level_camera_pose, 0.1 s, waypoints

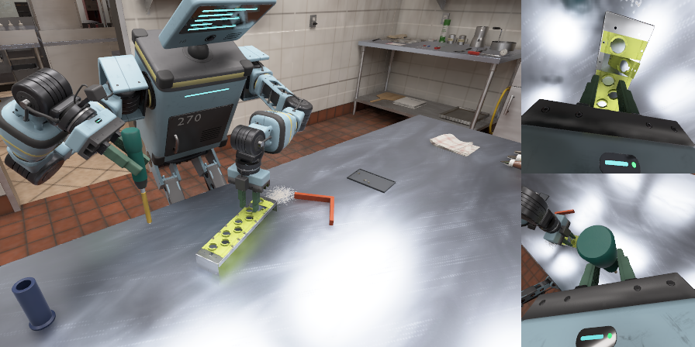R -248 298 562, 72 69 -5, -6 0 -100, 29. L -33 534 749, 0 100 0, 87 0 -50, 33. Base. Camera 601, 0 49 87, 100 0 0
R438574391572569495494500400029 L492634437500600500587500450033 B500500500

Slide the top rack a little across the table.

R438574391572569496495500400000 L492636437500600500587500450033
